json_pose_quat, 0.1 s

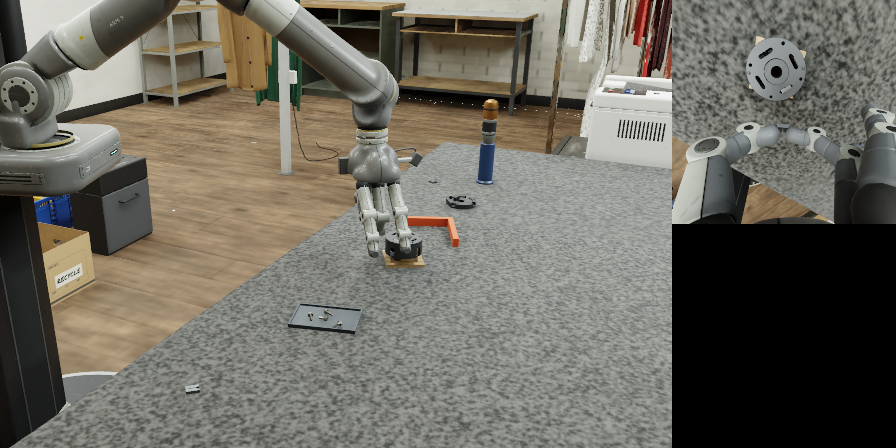R 728 -18 834, 3 -6 -100, 36 -93 7, 6, tips 0 -17 158, 30 106 171, 0 12 160, -30 105 171. Base. Camera 798 -1292 1339, -10 93 -36, 99 11 0
{"arm": {"position": [0.728, -0.018, 0.834], "rotation": [0.032, 0.983, 0.182, 0.011], "gripper": 0.006, "thumb": [0.000, -0.017, 0.158], "index": [0.030, 0.106, 0.171], "middle": [0.000, 0.012, 0.160], "ring": [-0.030, 0.105, 0.171]}, "base": [0.000, 0.000, 0.000]}

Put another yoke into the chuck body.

{"arm": {"position": [0.745, -0.009, 0.840], "rotation": [0.041, 0.954, 0.292, 0.048], "gripper": 0.000, "thumb": [0.000, -0.015, 0.157], "index": [0.030, 0.106, 0.170], "middle": [0.000, 0.009, 0.158], "ring": [-0.030, 0.106, 0.170]}}
